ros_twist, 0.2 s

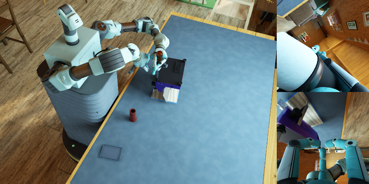R 358 217 994, 17 55 -82, -71 64 29, 14, tips 0 -15 133, 13 7 132, -13 8 133. L 470 89 1117, 23 -97 0, 97 23 1, 17, tips 0 -16 143, 14 -13 156, -14 -7 155. Base. Camera 720 -747 2034, -24 57 -79, 92 40 1

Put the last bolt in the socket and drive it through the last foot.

right_twist: {linear: {x: 0.000, y: 0.000, z: 0.000}, angular: {x: 0.00, y: 0.00, z: 0.00}}
right_gripper: {position: 0.014}
right_thumb: {thumb_x: 0.000, thumb_y: 0.000, thumb_z: 0.000}
right_index: {index_x: 0.000, index_y: 0.000, index_z: 0.000}
right_middle: {middle_x: 0.000, middle_y: 0.000, middle_z: 0.000}
left_twist: {linear: {x: 0.006, y: -0.004, z: -0.002}, angular: {x: 0.00, y: 0.00, z: 0.00}}
left_gripper: {position: 0.032}
left_thumb: {thumb_x: 0.000, thumb_y: 0.000, thumb_z: 0.000}
left_index: {index_x: 0.000, index_y: 0.000, index_z: 0.000}
left_middle: {middle_x: 0.008, middle_y: -0.001, middle_z: 0.001}
cmd_vel: {linear: {x: 0.000, y: 0.000}, angular: {z: 0.00}}
